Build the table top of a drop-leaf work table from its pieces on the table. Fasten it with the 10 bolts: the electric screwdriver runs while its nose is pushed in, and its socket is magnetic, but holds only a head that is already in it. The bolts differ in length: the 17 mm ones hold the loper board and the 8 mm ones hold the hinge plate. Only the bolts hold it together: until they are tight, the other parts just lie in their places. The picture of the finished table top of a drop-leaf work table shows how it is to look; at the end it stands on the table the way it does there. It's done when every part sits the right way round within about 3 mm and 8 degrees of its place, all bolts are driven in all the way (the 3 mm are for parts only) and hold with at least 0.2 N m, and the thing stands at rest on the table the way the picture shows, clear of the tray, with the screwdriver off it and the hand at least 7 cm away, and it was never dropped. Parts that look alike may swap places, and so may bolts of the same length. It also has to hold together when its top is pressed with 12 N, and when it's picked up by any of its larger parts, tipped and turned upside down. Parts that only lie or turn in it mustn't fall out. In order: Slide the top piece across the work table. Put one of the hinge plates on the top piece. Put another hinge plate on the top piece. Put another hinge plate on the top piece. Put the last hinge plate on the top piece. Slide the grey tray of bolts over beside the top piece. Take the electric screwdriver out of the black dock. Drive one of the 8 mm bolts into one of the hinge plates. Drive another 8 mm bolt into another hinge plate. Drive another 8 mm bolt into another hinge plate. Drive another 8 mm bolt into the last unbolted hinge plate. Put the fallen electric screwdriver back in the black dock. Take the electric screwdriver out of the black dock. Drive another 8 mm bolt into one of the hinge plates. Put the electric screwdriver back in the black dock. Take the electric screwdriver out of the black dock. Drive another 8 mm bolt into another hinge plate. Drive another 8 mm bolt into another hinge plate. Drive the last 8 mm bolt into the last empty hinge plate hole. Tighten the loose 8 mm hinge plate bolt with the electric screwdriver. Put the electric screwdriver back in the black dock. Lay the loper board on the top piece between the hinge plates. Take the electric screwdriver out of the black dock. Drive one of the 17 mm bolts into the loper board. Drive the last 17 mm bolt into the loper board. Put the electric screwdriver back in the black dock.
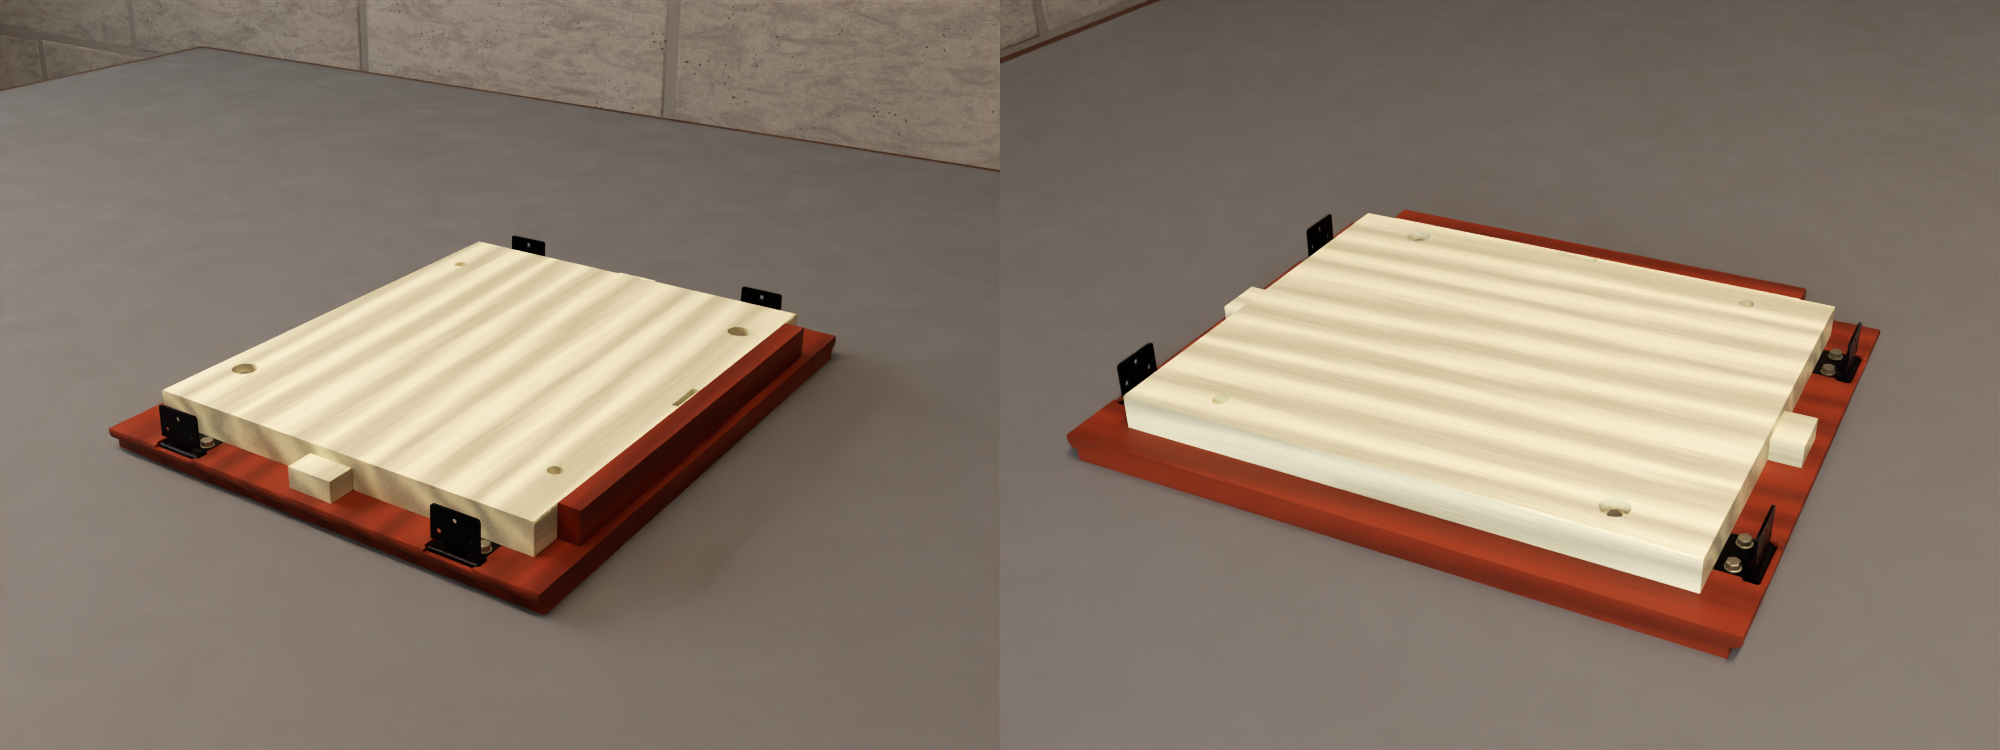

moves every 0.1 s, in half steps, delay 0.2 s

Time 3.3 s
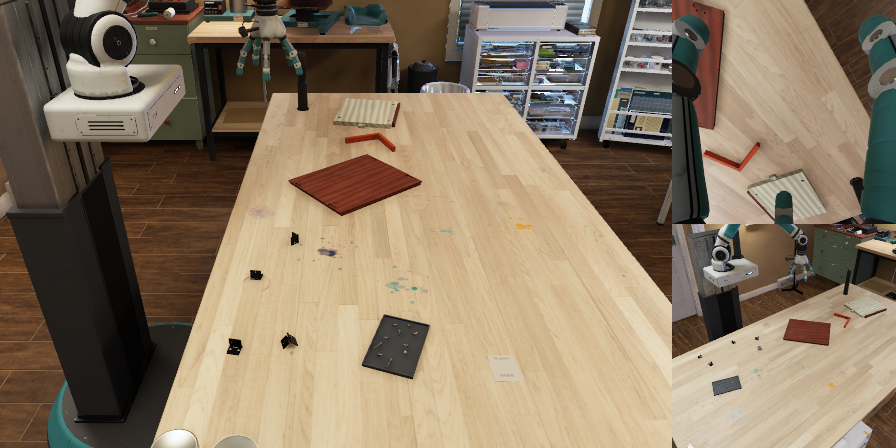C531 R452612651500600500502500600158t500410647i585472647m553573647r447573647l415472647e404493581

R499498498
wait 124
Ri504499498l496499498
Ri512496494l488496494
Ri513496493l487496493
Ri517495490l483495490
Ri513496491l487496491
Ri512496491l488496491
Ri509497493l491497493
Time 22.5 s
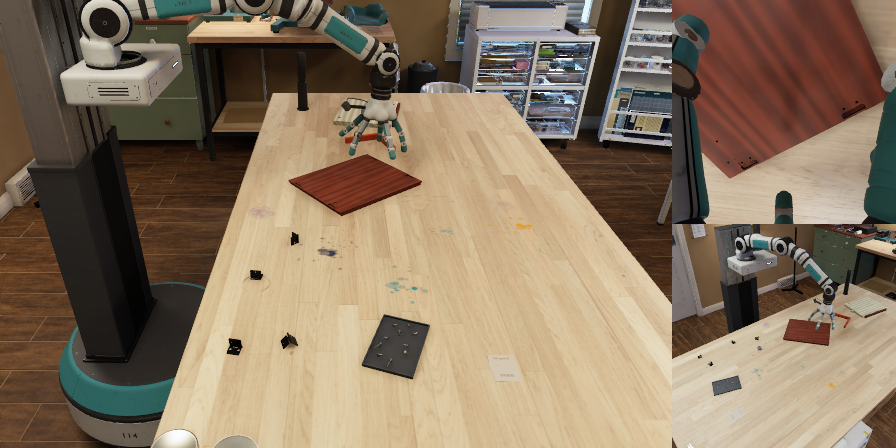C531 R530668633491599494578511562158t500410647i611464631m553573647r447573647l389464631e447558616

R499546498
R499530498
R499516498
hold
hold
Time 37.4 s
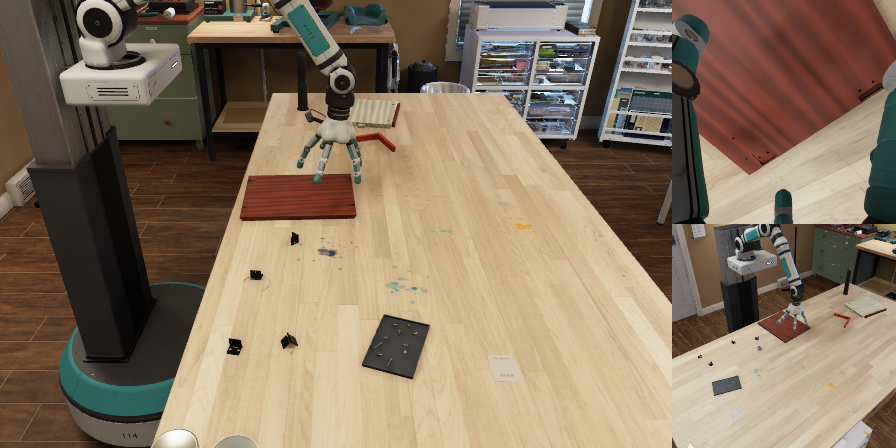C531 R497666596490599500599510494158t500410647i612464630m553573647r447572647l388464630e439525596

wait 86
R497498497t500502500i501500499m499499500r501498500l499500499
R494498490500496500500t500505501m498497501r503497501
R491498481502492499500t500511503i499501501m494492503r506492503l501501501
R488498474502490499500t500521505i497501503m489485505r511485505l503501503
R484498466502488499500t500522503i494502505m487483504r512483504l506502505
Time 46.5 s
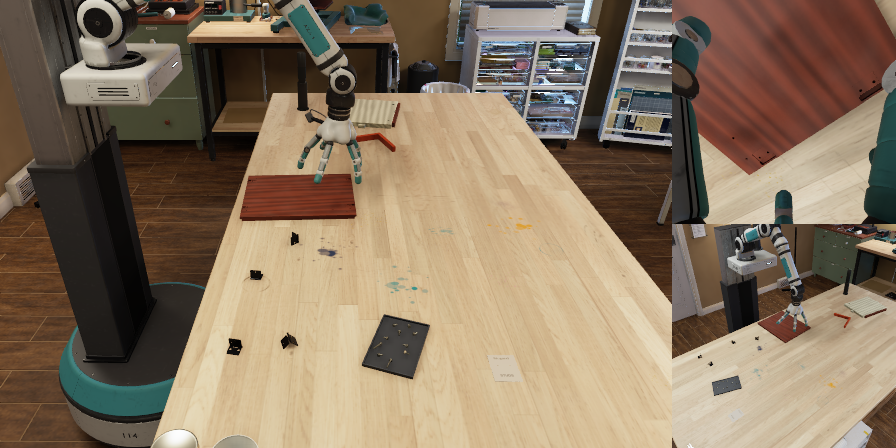C531 R497667595489599500599511495158t500412647i611464631m552571647r448571647l389464631e439525596

R483498462502486499500t500524501i494502505m486481502r514481502l506502505
R483498459502484496500t500516499i493502505l507502505
R481498460500484497500t500512497i494502504m492489498r508489498l506502504
R483498459502484499500t500509496i494502504m494492497r506492497l506502504
R481498460502484499500t500512494i494502504m492489495r508490495l506502504
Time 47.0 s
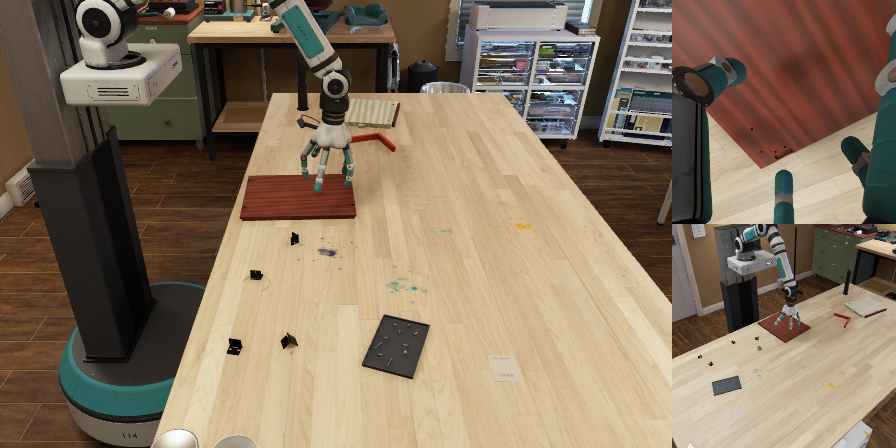C531 R494667586491600501599509508101t500444651i603467637m535548652r465548651l397467637e438523591

R483498459500484497500t500502499i511496492m496494497r504494497l489496492
R483498459500484497500t500497500i512496491m500500498r500500498l488496491
R481500460502484499500t500497501m501501500r499501500
R481500460502484499500t500496500m503504500r497504500
R483500459500484497500t500499500i504499496m501501500r499501500l496499496
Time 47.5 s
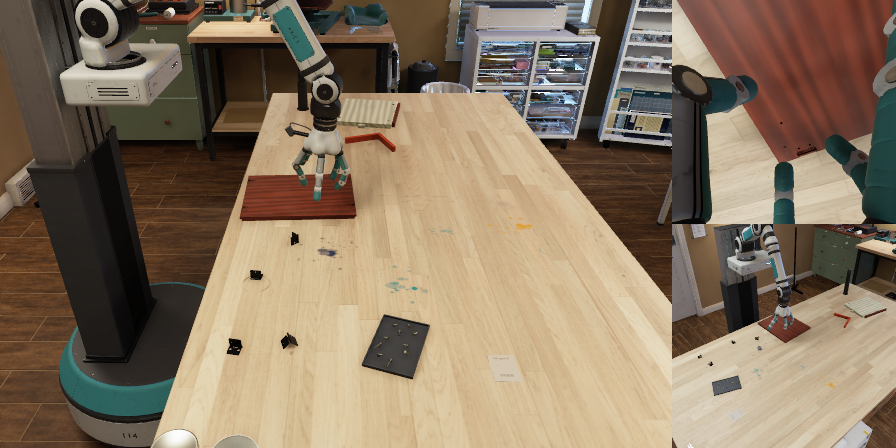C531 R490666576493600500597507522075t500455646i603467637m527537647r473537647l397467637e436520585

R483498459500484497500t500496500i504499496m503504500r497503500l496499496
R481498460500484497500t500499500m501501500r499501500
R481498460500484497500t500497500i502499497m502503500r498503500l498499497
R481500460500484497500t500502500i503499497m499498500r501498500l497499497
R483498459500484497500t500505499m497496499r503497499l497499497
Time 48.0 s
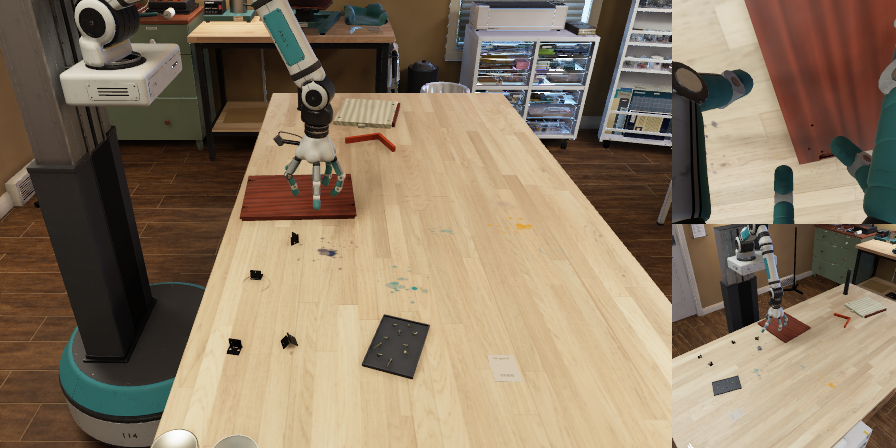C531 R485667564495600501592504538085t500449647i610465632m530541647r470541647l390465632e433519578

R483498459499484498500t500512498i501500499m494491498r506492498l499500499
R481498460500484500500t500520495i498500501m489485496r511485496l502500501
R481500460502484499500t500521493i495501504m488484495r512484495l505501504
R481500460500484497500t500522491i495501504m487482493r513482493l505501504
R481500460500484497500t500514496i496502503m491488496r509487496l504502503
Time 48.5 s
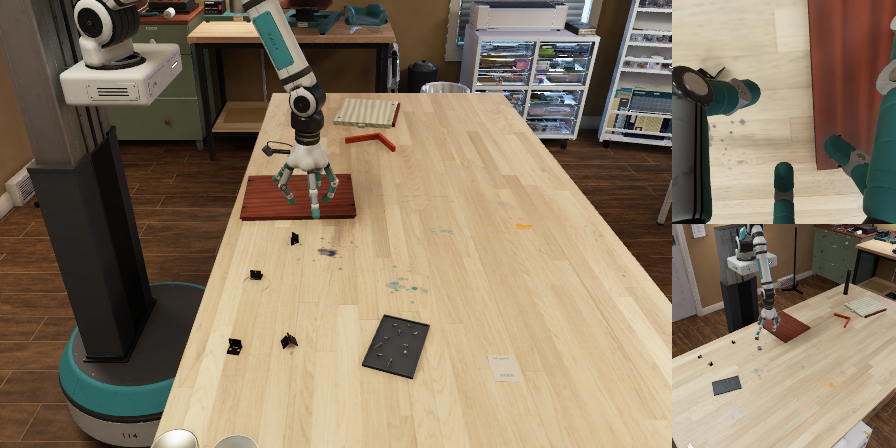C531 R480667554497600500586503552064t500462644i607465634m524533645r476533645l393465634e431518572

R483498459499484498500t500510498i497501502m493491497r507490497l503501502
R484498461499484498500t500503501i497501502m497496500r503495500l503501502
R485498465500486497500t500500503i497501502m499498502r501499502l503501502
R486500472500488497500t500485509i513496489m508510508r493511508l487496489
R489500478499490498500t500486508m507510507r493510507
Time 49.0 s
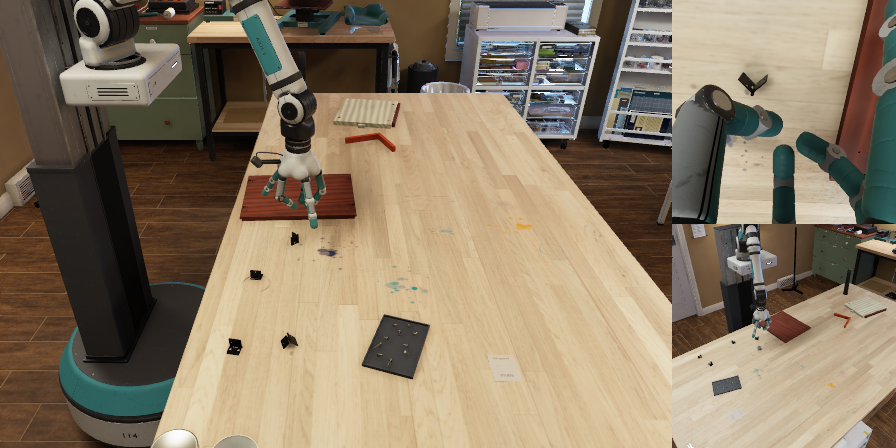C531 R476667543499600500576501564017t500485638i600468640m510514639r490514639l400468640e428518566

R491500484500494500500m506508504
R494498490500496500500
hold
Rr499501500
hold
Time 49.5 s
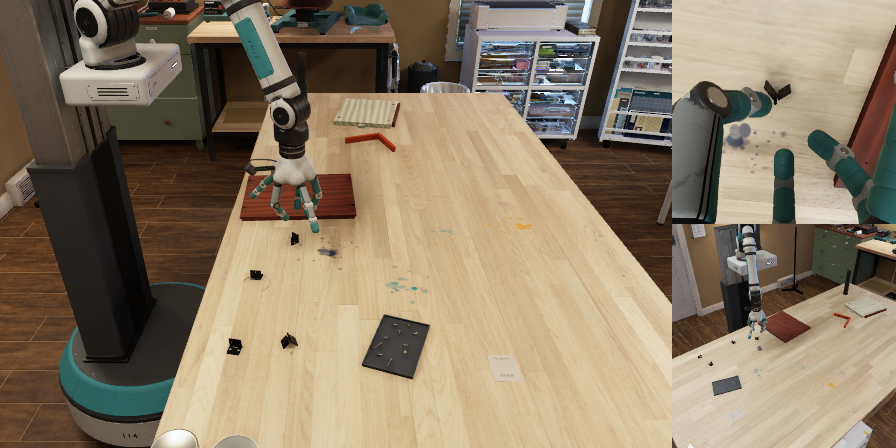C531 R474667537500600501571500570042t500471647i612464630m517524646r483523647l388464630e426518562

hold
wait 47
R500506503500502500500
R502518509
R505532514499504498500
R506544519499506498500
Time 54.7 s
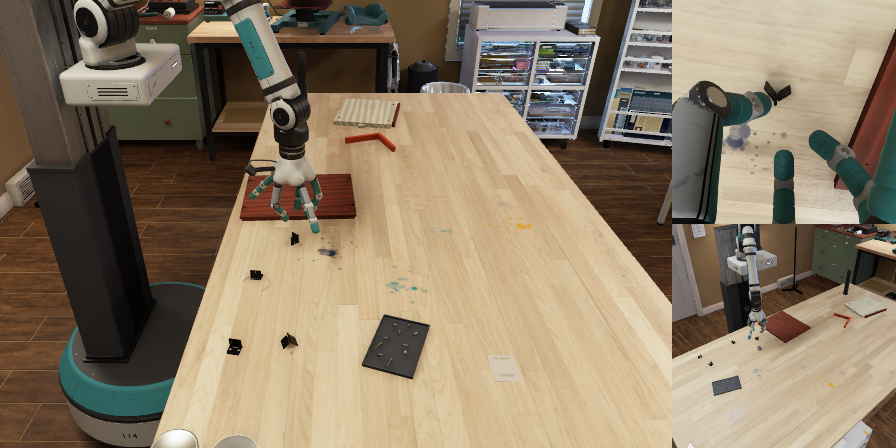C531 R474668537500600501571500570044t500470647i613464629m518524646r482524647l387464629e427519562

R504542517
R502532509
R500522503
R497518500
R497516500
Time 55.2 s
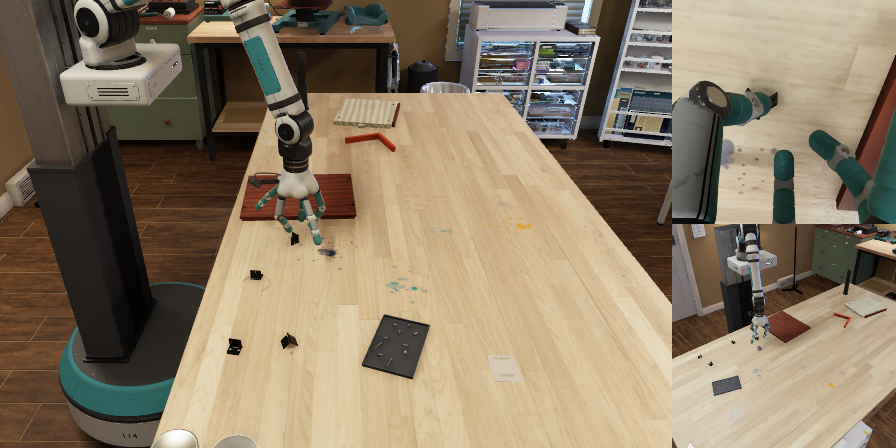C531 R476679541500600500573500568044t500470647i613464629m518524646r482524647l387464629e431526562

R497514500
R502510499
R506504495
R506500492
R506498492
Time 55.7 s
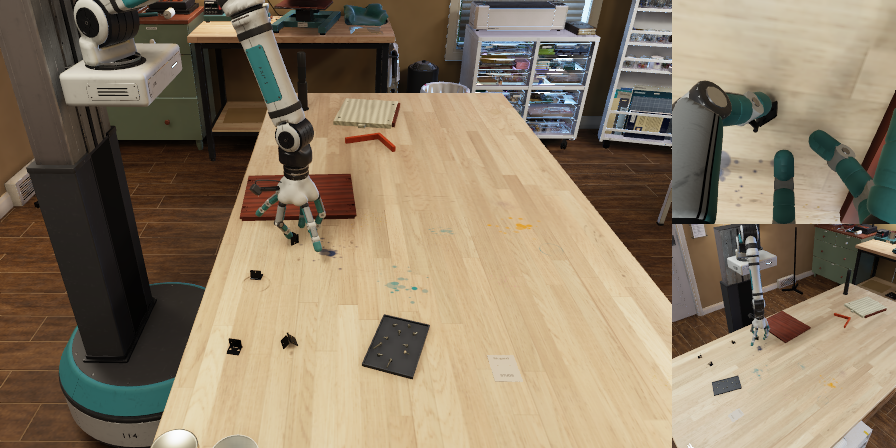C531 R476683541500600500573500568044t500470647i613464629m518524646r482524647l387464629e433529562

R505498493
R505498493
R503498495
R505498493
R505498493
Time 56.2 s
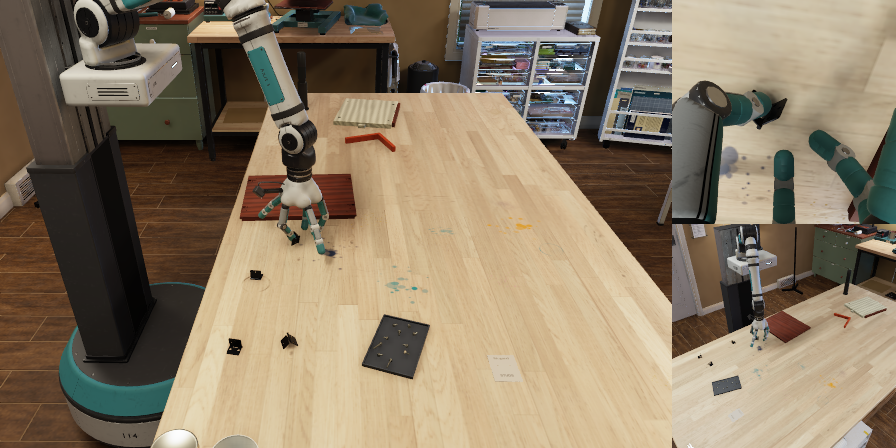C531 R478683538500600500573500568044t500470647i613464629m518524646r482524647l387464629e433531561

R505496493
R505494493
R503492495
R502488496
R502482499
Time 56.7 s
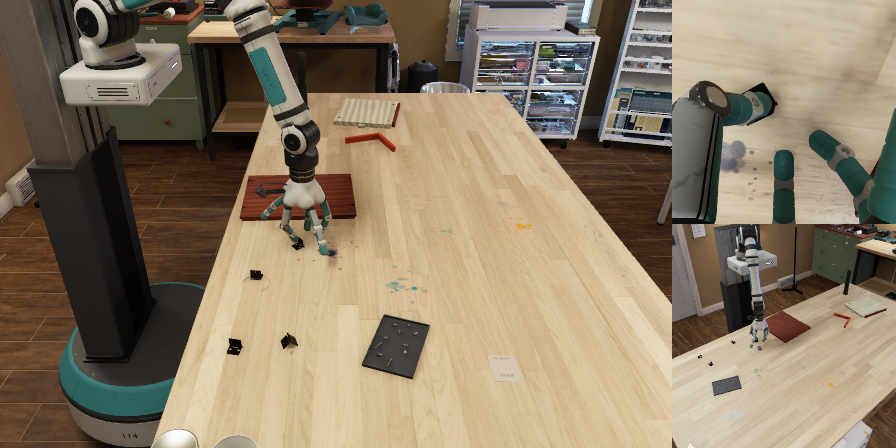C531 R479682537500600500573500568044t500470647i613464629m518524646r482524647l387464629e433532560

R500474500
R500466500
R497462497t500503500m498498500r502497500
R496460493t500506498i499500501m497496499r503496499l501500501
R494466490t500513495i496501504m493491496r507491496l504501504
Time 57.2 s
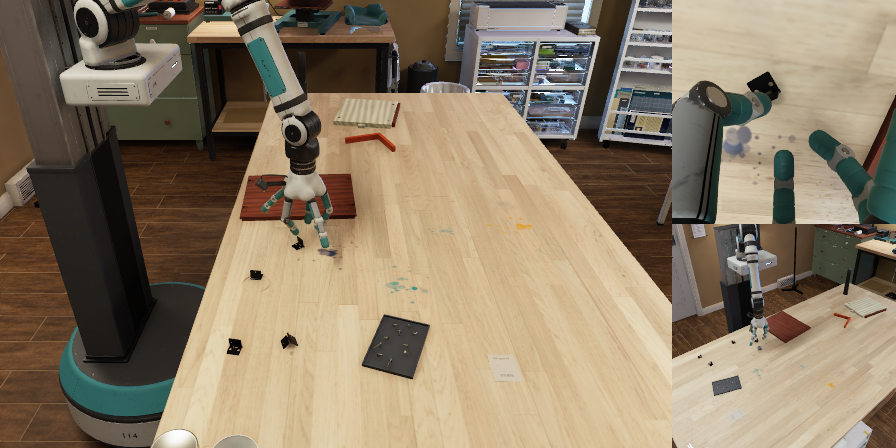C531 R480676536500600500573500568044t500470647i613464629m518524646r482524647l387464629e432528561

R492474488t500521489i494502505m489485491r511485491l506502505
R492480488t500518491i494502505m490486492r510486492l506502505
R494484490t500515491i494502505m491487492r509487492l506502505
R493490492t500504499i494502505m496495498r504495498l506502505
R496492495t500505498i494502504m495494497r505494497l506502504
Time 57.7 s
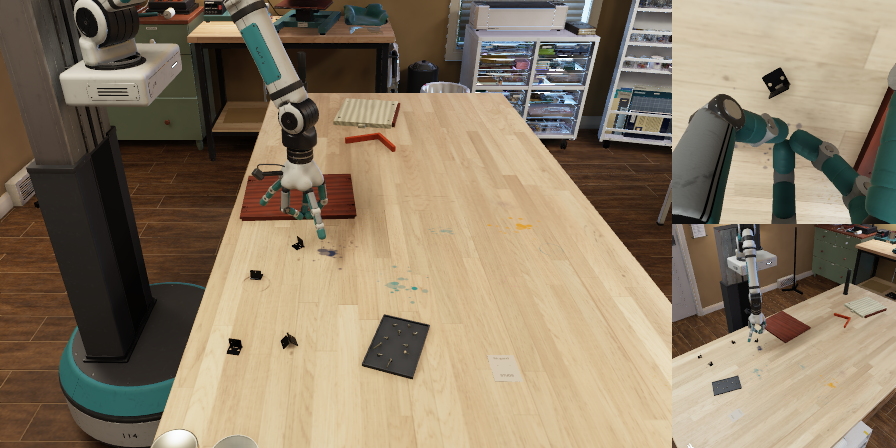C531 R479669533500600500573500568003t500493637i607465634m507508639r493508639l393465634e428522561

R497494497t500507497i494502504m494494496r506493496l506502504
Ri494502504m493493496r507493496l506502504
Rt500486510i512496490m505510508r495510508l488496490
Rt500486509i512496491r495510507l488496491
Ri512496490l488496490
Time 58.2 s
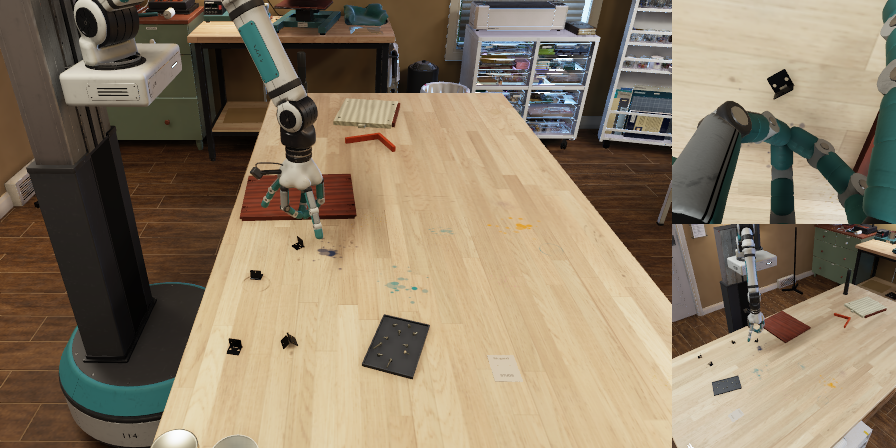C531 R478667532500600500573500568000t500495638i598468640m506506640r494506640l402468640e427521560

hold
hold
hold
hold
Rl499500500
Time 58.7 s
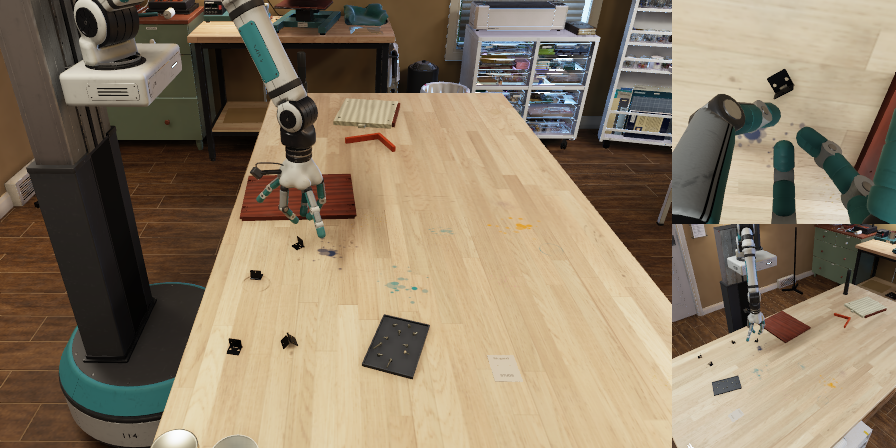C531 R478667532500600500573500568021t500481647i612464629m511515647r489515646l388464629e427521560

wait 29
R500500500500502500500
R497514500500506500500
R494532500500510500500
R493550498500514500500
R493558498500514500500
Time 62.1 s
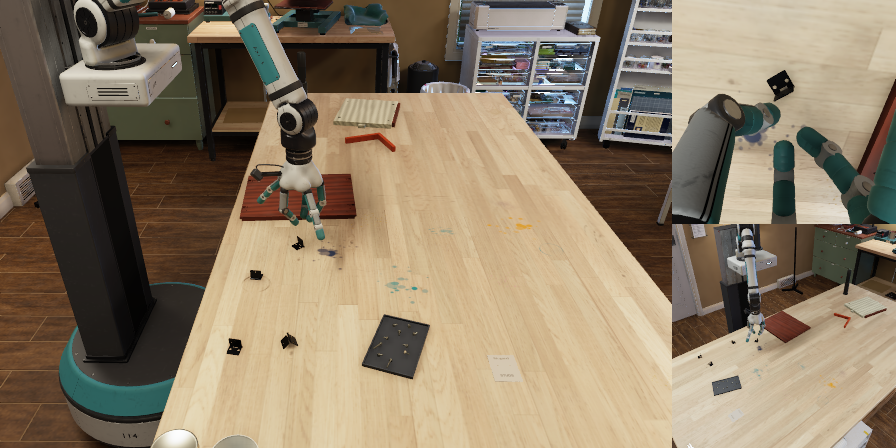C531 R478670532500600500575500566022t500481647i612463629m511515647r489515646l387463629e428522560

R493548498500510500500
R494532500500506500500
R497522503
R498516501
R500510500
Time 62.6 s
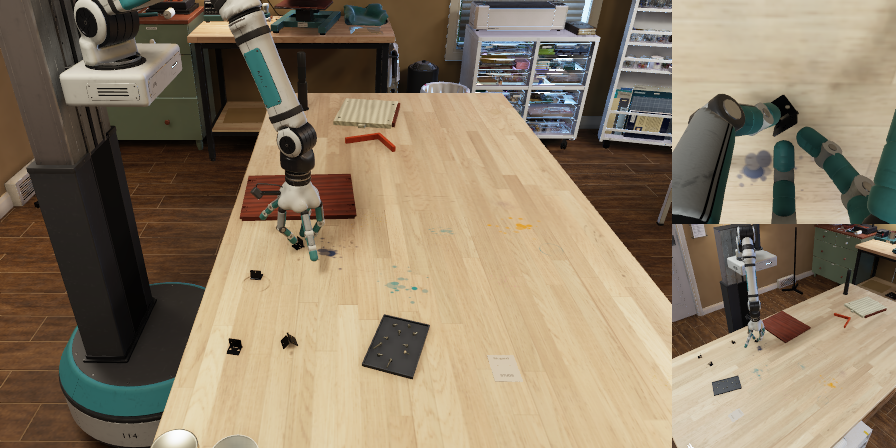C531 R477682531499600500581500559022t500481647i612463629m511515647r489515646l387464629e432531557

hold
R498498501
Rt500502500m499499500r501499500
Rt500505500m497496500r503496500
Rt500505500
Rt500505500m497495500r503496500
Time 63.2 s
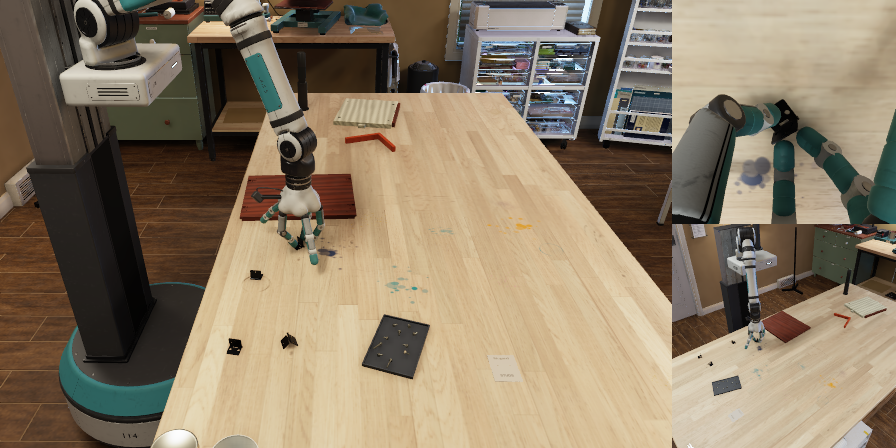C531 R477684532500600500581500559020t500482647i612463629m511515647r489515647l387464629e433533557

Rt500505500m497495500r503496500
Rt500505500m497495500r503496500
Rt500506500m496495500r503495500
Rt500506499m495494501r504495500
Rr505494502
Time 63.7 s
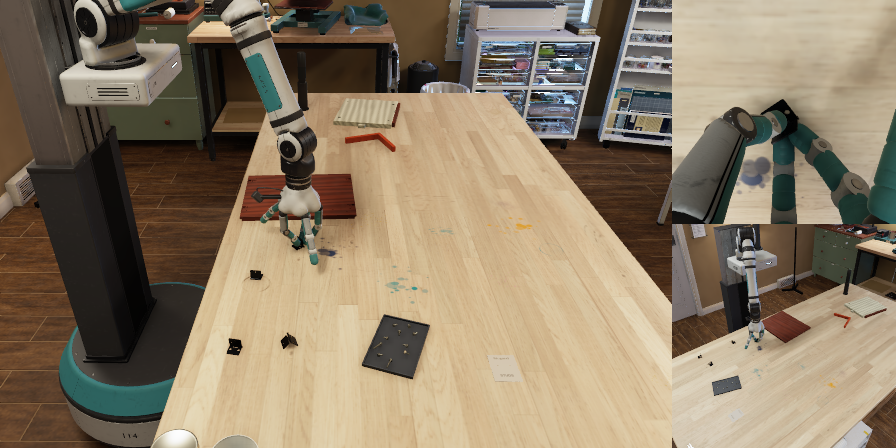C531 R477684532500600500581500559005t500491647i612463629m507508648r493509647l387464629e433533557

Rt500503497i499500501m496496496r504497497l501500501
Rt500503497i497501503m496496494l503501503
Ri496501504l504501504
Rt500503499i495502504l505501504
Ri494502505
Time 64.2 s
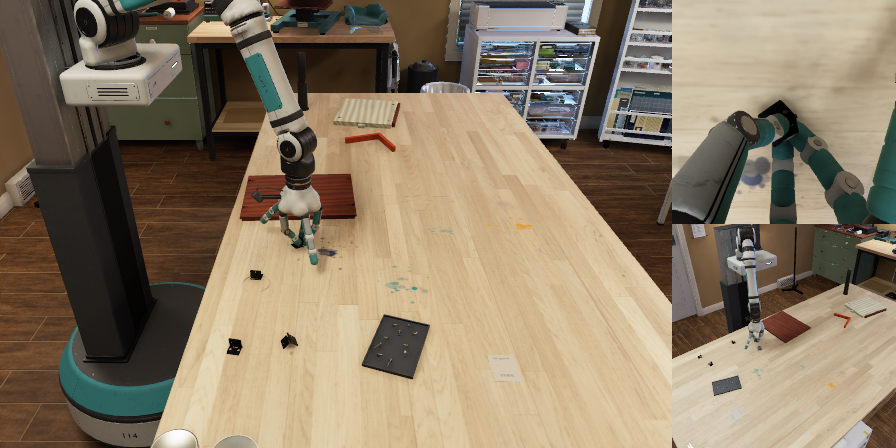C531 R477684532500600500581500559001t500493646i611464630m506506649r494507649l388464630e433533557

Ri494502505l503501502
Ri495502504l504502503
Rl505502504
R498490501t500503498
R498478501
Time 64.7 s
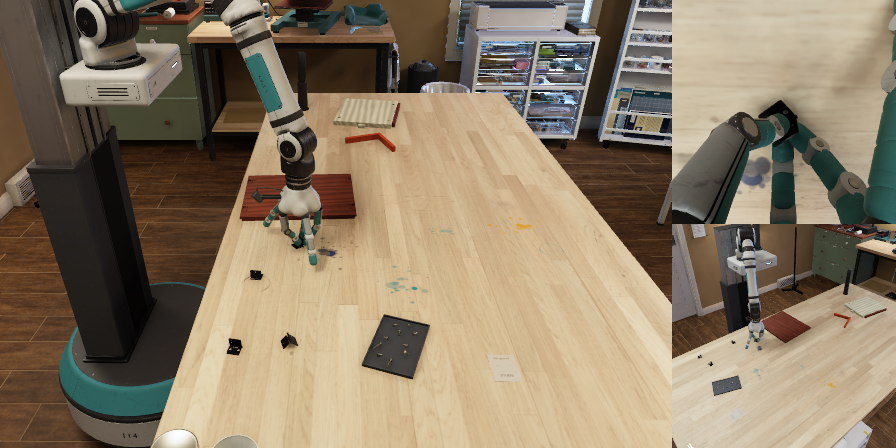C531 R477684532500600500581500559001t500493647i603467637m506507647r493507648l395466636e433533557

R498460501
R498444501
R500444500
R500456500
R497474500500500500500
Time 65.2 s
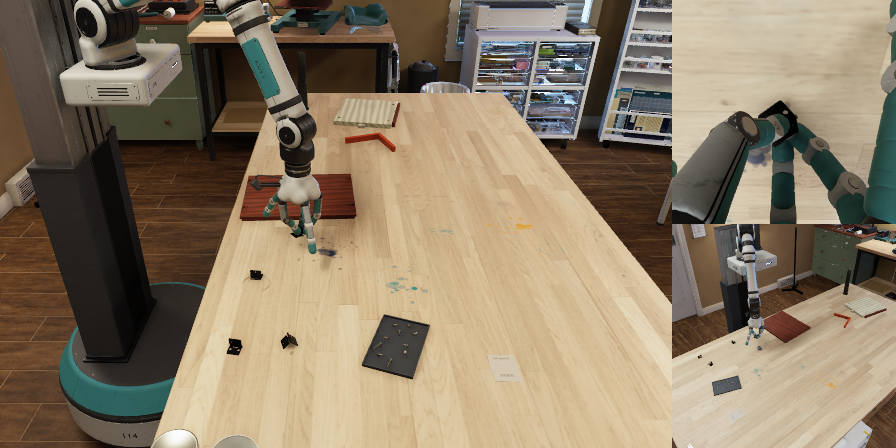C531 R477675532500600500581500559001t500493646i602467638m506507647r493507648l398467638e430527558

hold
hold
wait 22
R500498506
R506496522500504500500
R514494541500510500500
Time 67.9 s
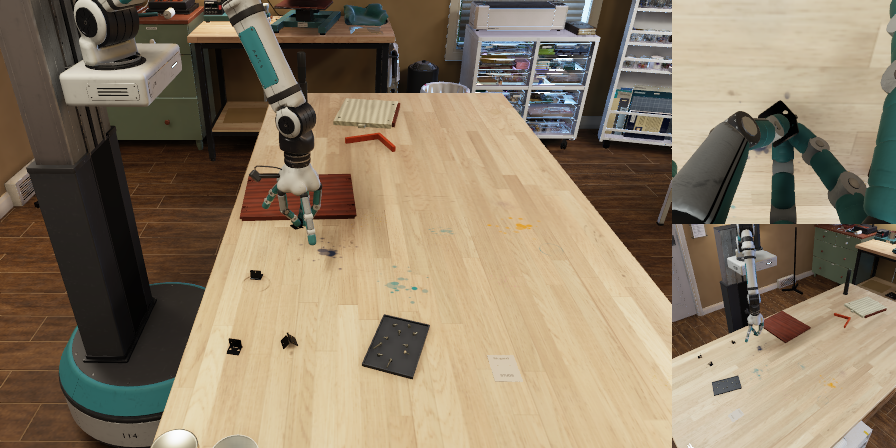C531 R477671532500600500581500559001t500493646i602467638m506507647r493507648l398467638e428523559

R523494562500512500500
R527494577500516500500
R531494587500518500500
R532494591502518499500
R535494592502518499500
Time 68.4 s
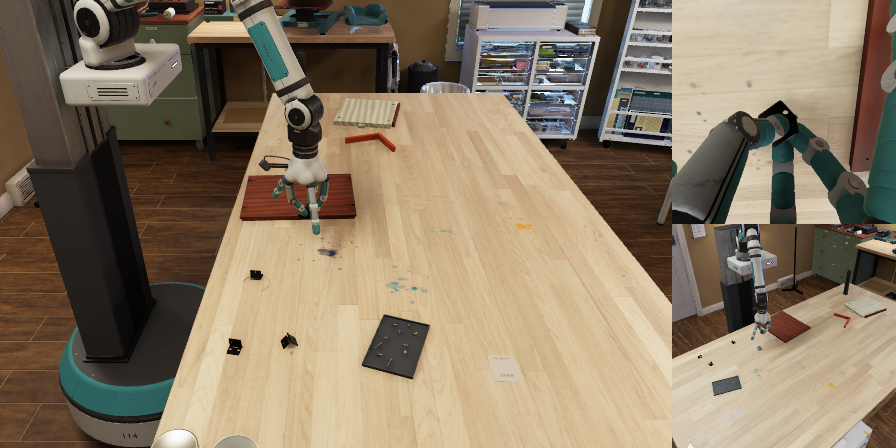C531 R481670542500600500585500552001t500493646i602467638m506507647r493507648l398467638e431522567

R535492592500518500500
R534492590500518500500
R532492589502518499500
R534492590502518499500
R534492590502518499500
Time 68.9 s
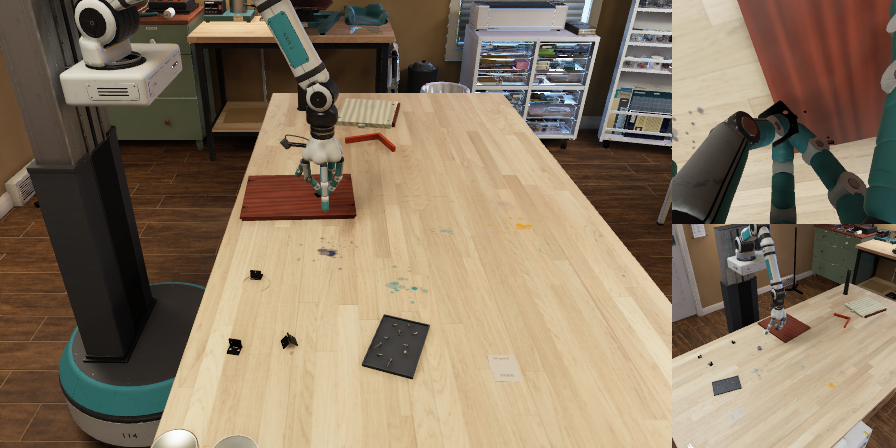C531 R491668567500600499593501537001t500493646i602467638m506507647r493507648l398467638e435521581

R532494591500518500500
R534494590500518500500
R534496590502518499500
R534494587502518499500
R531494579502516499500
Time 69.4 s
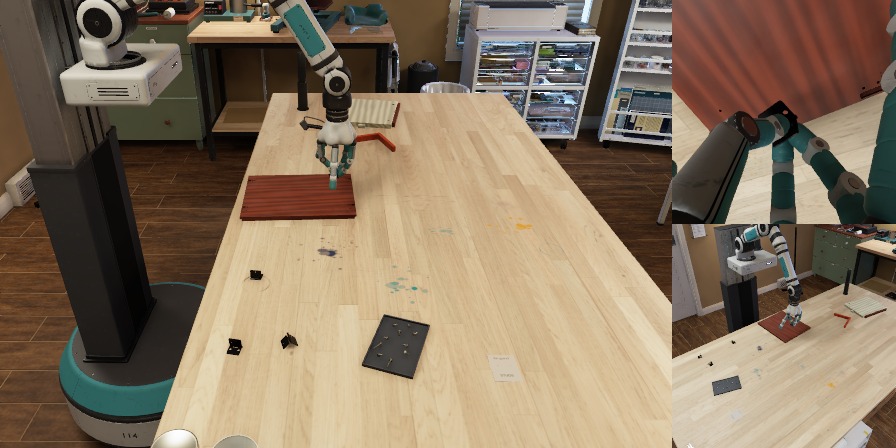C531 R501667594500600499598500518001t500493646i602467638m506507647r493507648l398467638e438524596

R527496567502514499500
R518502548502510499500
R509508529500506500500
R504510510
R500510500
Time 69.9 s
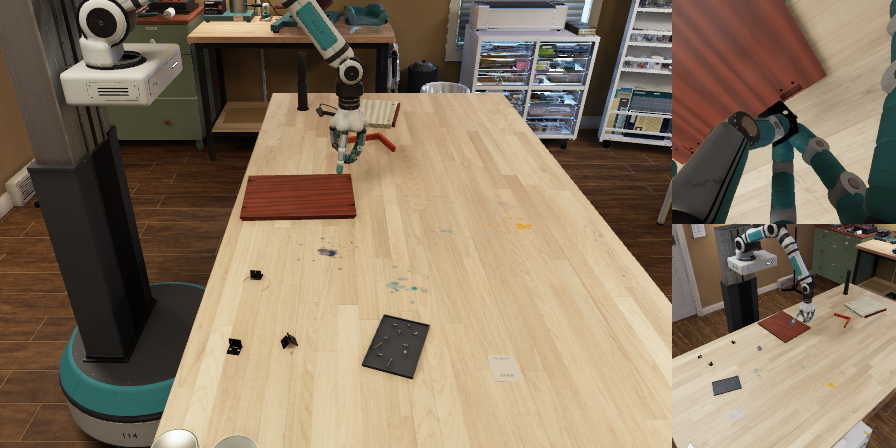C531 R509667615500600499600500504001t500493646i602467638m506507647r493507648l398467638e440529607

R499506498502500499500
R499500498
hold
hold
hold
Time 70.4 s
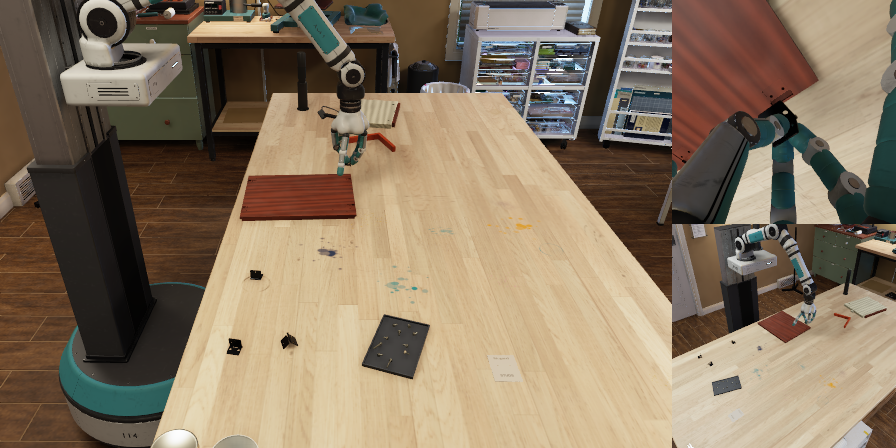C531 R510669616500600499600500503001t500493646i602467638m506507647r493507648l398467638e441531608

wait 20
R497512497496502493500
R496528495494504484500
R496536495490504479500
R496536495490506479500
R496530498494504484500
R496524498496502490500
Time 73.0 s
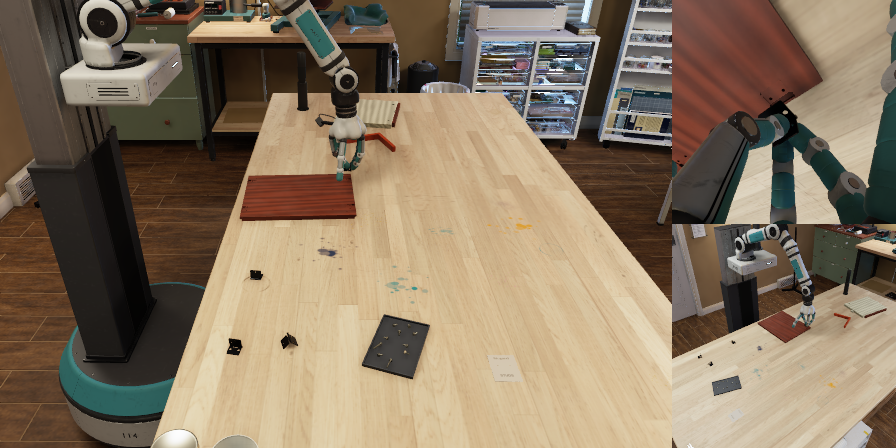C531 R510674615510599495600490501001t500493646i602467638m506507647r493507648l398467638e442532609

R497516497
R497512497
R499508498
R499506498
R499502498
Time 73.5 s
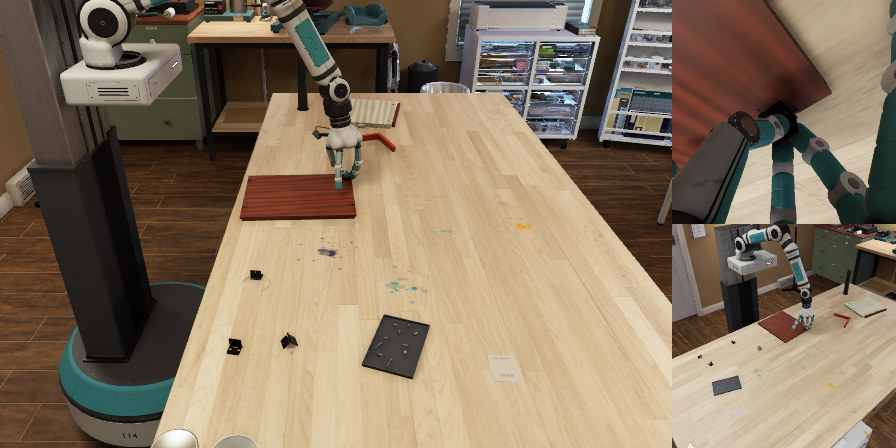C531 R510681615518598491598482499001t500493646i602467638m506507647r493507648l398467638e443535611

R497500500
R496500501
R494500502
R494500502
R494500502
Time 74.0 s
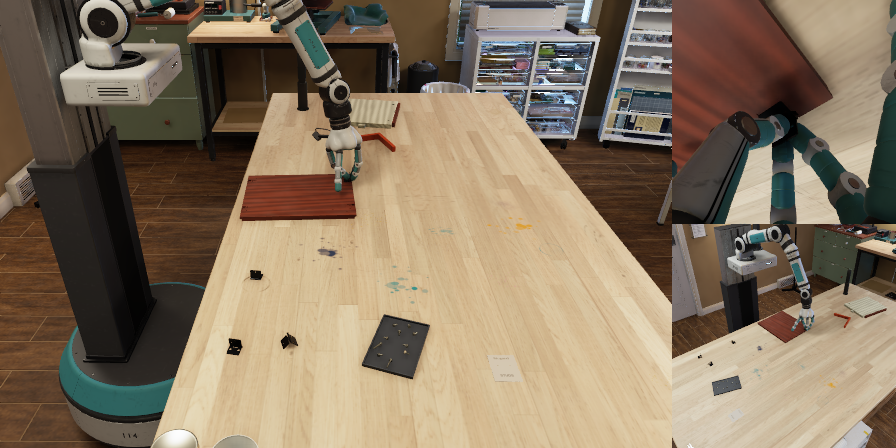C531 R510682615518598491598482499001t500494646i602467638m506507647r493508648l398467638e443535611

R494500502
R493498504t500502499
R493498504
hold
R494500500504500505500
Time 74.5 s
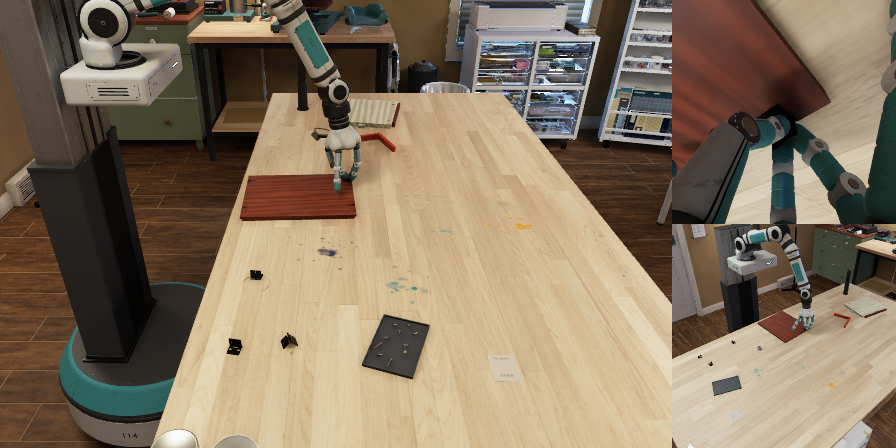C531 R509682616518598491598482499001t500494646i602467638m505508647r493508648l398467638e443535612

R496502498508500509500
R499504496509500513500t500501500
R499504496509500513500m497495497
R497504497507500508500r504495497
Rr504496497
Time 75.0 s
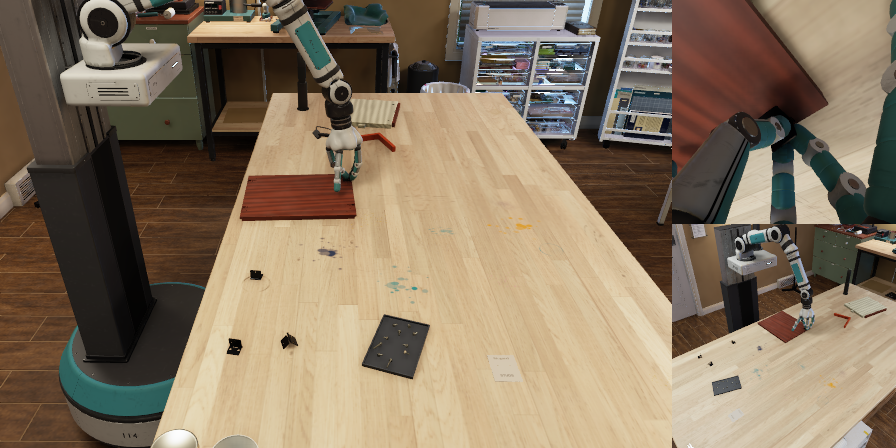C531 R509682617514599494599486498002t500495646i602467638m505508647r493509648l398467638e443536610

R496502498t500501499
hold
hold
hold
Rt500501500m499498499r502498499
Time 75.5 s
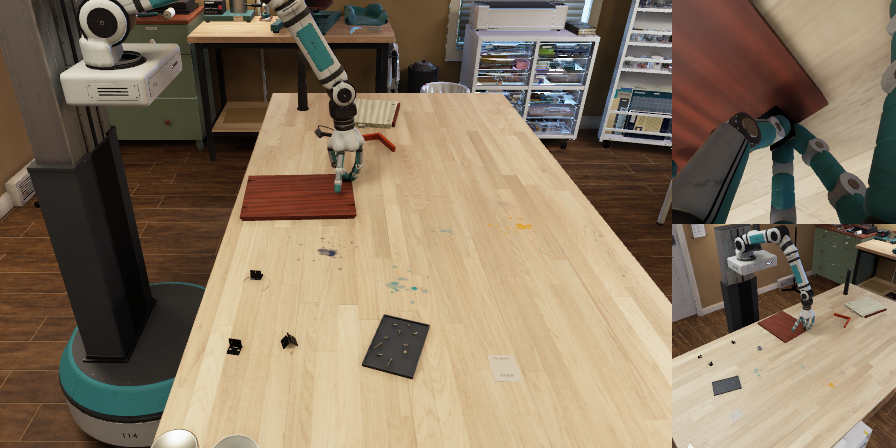C531 R510682616509600498600491498002t500494646i602467638m505508647r493508648l398467638e444537609

Rt500500501m500501500r500501500
Rt500499500
Rm501501500r499501500
Rt500498500r499501500
Rt500497500m502501500r499502500
Rt500492500i501500499m504505500r497504500l499500499
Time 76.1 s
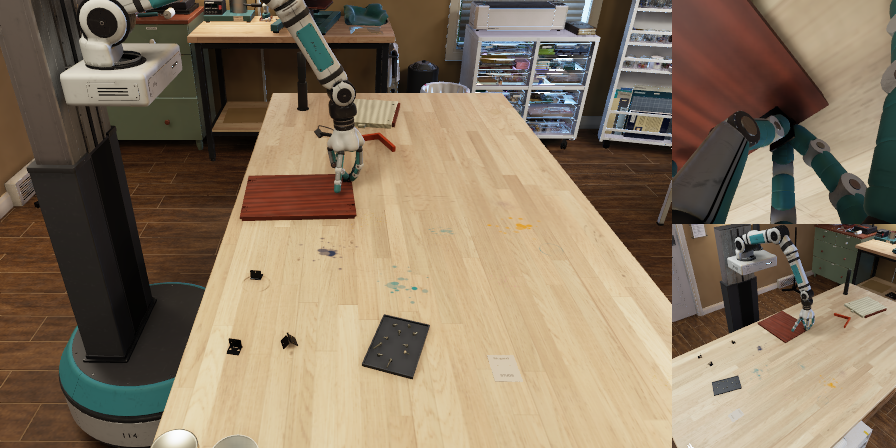C531 R509682616509600498600491498003t500494646i602467638m505509647r492509648l398467638e444537609

Rt500489501i506498496m506506500r498504500l494498495
Rt500489502i508497494m506506500r499503500l492497493
Ri508497494m503503500r499503500l492497493
R497494497t500493502m499500500r500501499l494498495
R497484497t500493502i503499497m499499500
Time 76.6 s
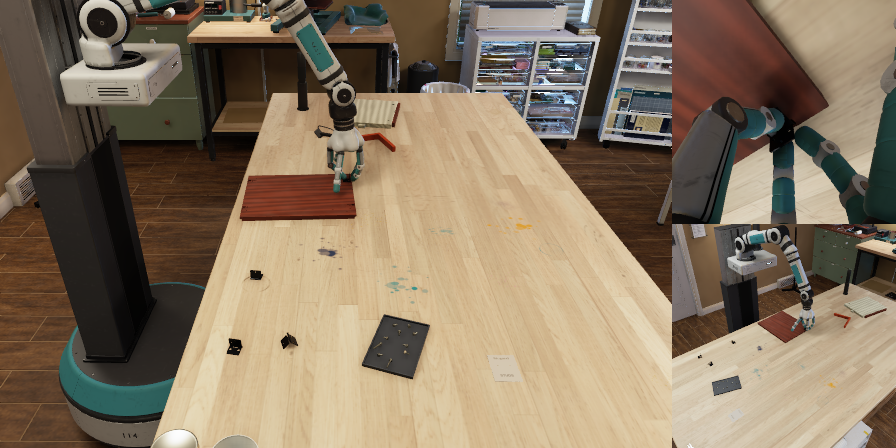C531 R509682616509600498600491498016t500485645i609465633m511514647r490513647l392465633e444537609

R500470497501500502500
R503456495501498504500t500501500m501501500r499501500
R505448490501496507500t500503500
R508446488504494510500t500502500i501500499r499502500
R508452491504494510500
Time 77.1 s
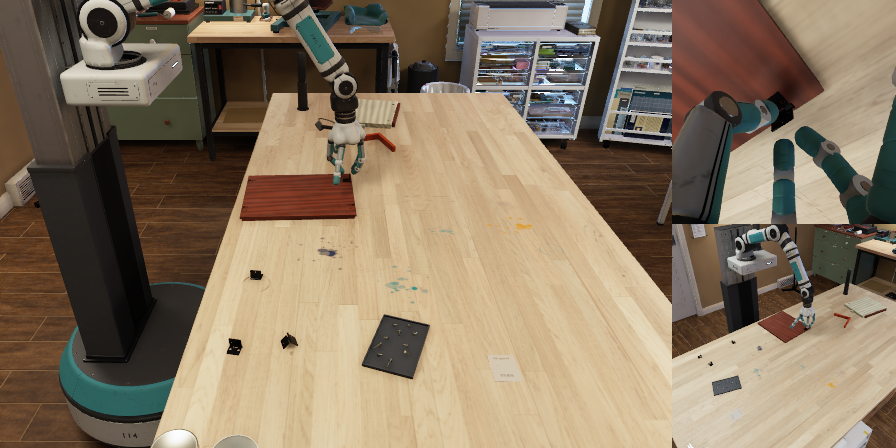C531 R510676616507600498600493499021t500480647i612464630m510514647r490514646l388463629e443534608

R506464492501496507500
R503478495501498504500
hold
hold
hold
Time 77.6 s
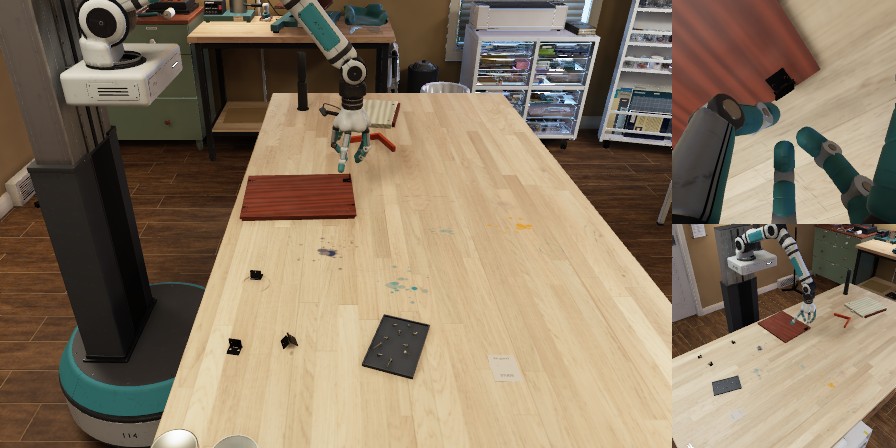C531 R511666614500600500600500503022t500481647i613464629m511515647r489515646l388463629e441529606

hold
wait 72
R491498487500506500500
R482498468500514500500
R470498444500522500500
R461498425500530500500
